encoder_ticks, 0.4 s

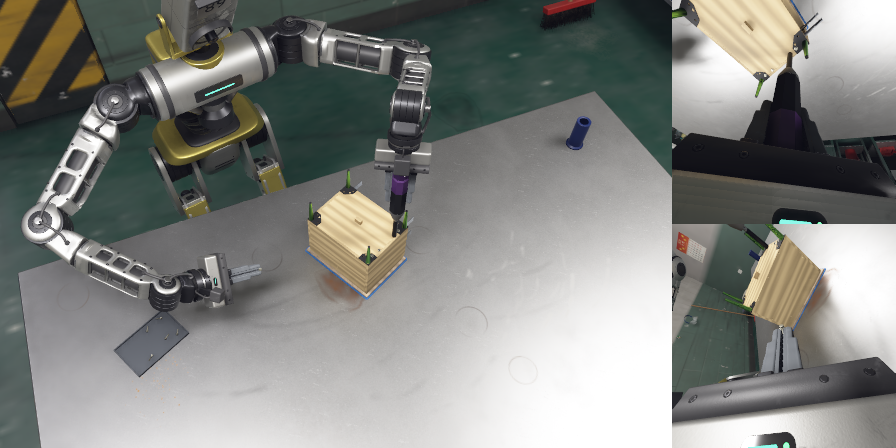R joints 60 56 -77 93 -35 51 -44, 450 -113 909, 1 93 -36, 73 -26 -63, 2. L joints 91 43 -66 86 88 -96 4, 537 206 1065, 25 -19 -95, 62 78 0, 34. Torso joints 376. Base. Camera 1176 -326 2148, -49 29 -82, 52 85 -1
2735,2689,1176,3108,1644,2631,1544,2,3087,2534,1293,3023,3046,954,2094,34,376,0,0,2048

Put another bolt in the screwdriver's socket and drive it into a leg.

2670,2646,1247,3093,1667,2628,1345,0,3083,2535,1290,3023,3043,957,2093,24,376,0,0,2048
